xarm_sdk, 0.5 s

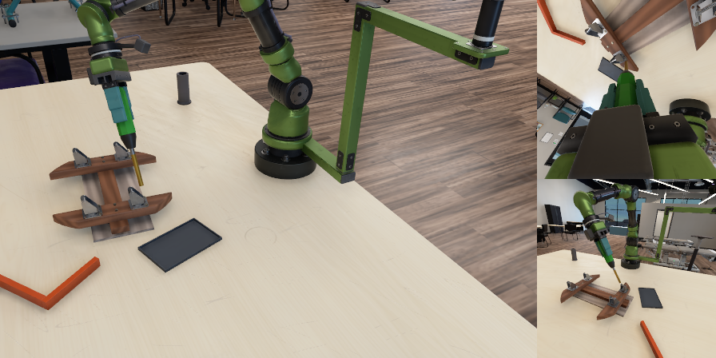R 410 -20 211, -3 45 -89, -50 -78 -37, 33. Camera 602 977 674, -42 -74 -54, -88 47 3
arm.set_servo_cartesian([409.9, -20.1, 210.7, -157.3, 14.6, -26.6])
arm.set_gripper_position(302)

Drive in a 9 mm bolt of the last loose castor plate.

arm.set_servo_cartesian([394.7, -99.9, 235.5, -173.0, 3.5, -29.3])
arm.set_gripper_position(0)
